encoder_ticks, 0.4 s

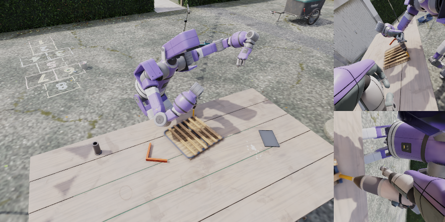R joints 83 22 -37 119 108 -98 -110, 353 40 188, 14 76 -64, -98 3 -18, 0, tips 72 92 78, 21 33 80, 4 36 70, -12 43 47. L joints 151 77 -89 82 -51 103 120, 431 389 314, 0 0 -100, -19 98 0, 5, tips 18 -33 106, 18 -61 108, 6 -44 75, -10 -40 66. Torso joints 321. Base. Camera 1062 -961 1063, -55 53 -64, 70 72 -1
2992,2297,1623,3401,3276,936,791,0,72,92,78,21,33,80,4,36,70,-12,43,47,3760,2926,1038,2981,1466,3222,3411,5,18,-33,106,18,-61,108,6,-44,75,-10,-40,66,321,0,0,2048

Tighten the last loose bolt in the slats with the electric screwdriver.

2987,2299,1619,3401,3270,936,786,0,65,95,81,21,32,73,5,37,64,-13,45,46,3760,2926,1038,2981,1466,3222,3411,5,18,-32,106,18,-61,108,6,-44,75,-10,-40,65,321,0,0,2048
